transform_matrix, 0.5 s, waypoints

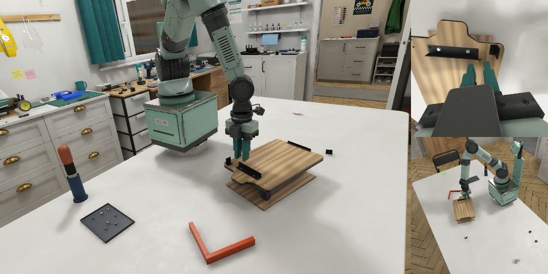R 359 -130 116, 0 -3 -100, -100 5 0, 19. Camera 717 -763 517, -57 71 -41, 80 59 -8
matrix: -0.049 -0.999 -0.001 0.359 -0.998 0.049 -0.030 -0.130 0.030 -0.001 -1.000 0.116; gripper: 0.019

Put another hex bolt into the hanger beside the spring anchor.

matrix: -0.092 -0.996 0.002 0.360 -0.996 0.092 -0.002 -0.132 0.002 -0.002 -1.000 0.111
